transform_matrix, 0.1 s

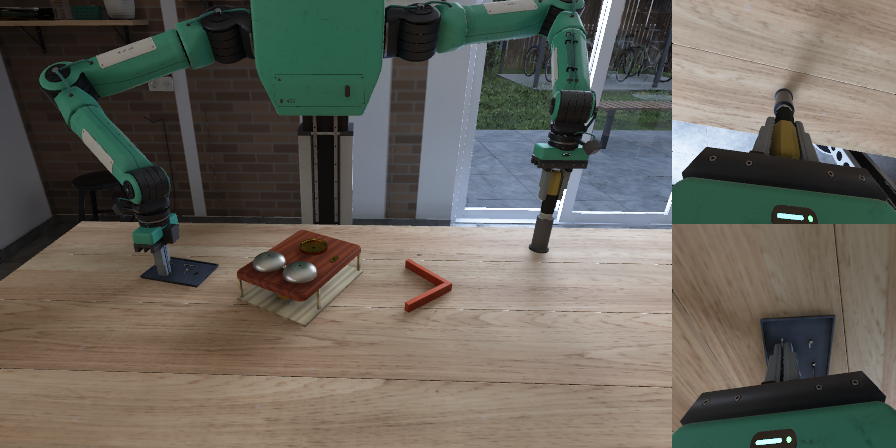R 446 -345 15, 1 0 -100, -99 12 -1, 2. L 290 571 150, -1 -1 -100, 3 -100 1, 28. Base. Camera 1284 92 537, -90 -4 -43, -4 100 -1
right matrix: -0.117 -0.993 0.008 0.446 -0.993 0.117 0.000 -0.345 0.000 -0.008 -1.000 0.015; gripper: 0.002
left matrix: 1.000 0.029 -0.008 0.290 0.029 -1.000 -0.013 0.571 -0.008 0.013 -1.000 0.150; gripper: 0.028
base: 0.000 0.000 0.000

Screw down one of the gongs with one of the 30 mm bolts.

right matrix: -0.117 -0.993 0.007 0.446 -0.993 0.117 0.000 -0.346 -0.001 -0.007 -1.000 0.018; gripper: 0.000
left matrix: 1.000 0.029 -0.009 0.290 0.029 -1.000 -0.012 0.571 -0.009 0.011 -1.000 0.157; gripper: 0.000
